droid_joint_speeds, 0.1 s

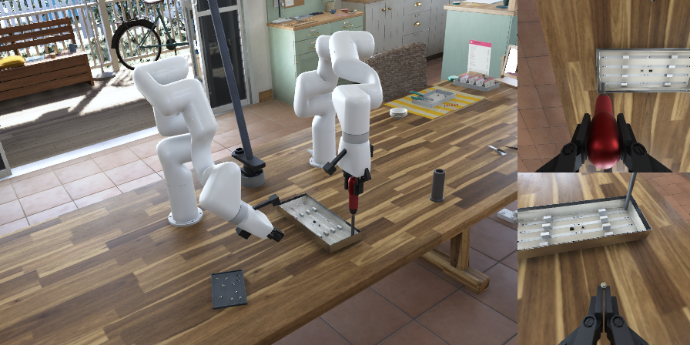R joints -14 6 19 149 82 40 -143, 433 -189 60, 18 68 -71, 97 -26 0, 2. L joints 17 23 17 90 -6 68 -59, 555 28 208, -2 -1 -100, -100 7 2, 35. Camera 1476 -857 920, -76 46 -46, 55 83 -8

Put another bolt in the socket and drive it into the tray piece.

[0.00, 0.00, 0.00, 0.00, 0.00, 0.00, 0.00, 1.00, 0.00, -0.01, 0.00, 0.03, 0.00, -0.02, 0.00, 1.00]
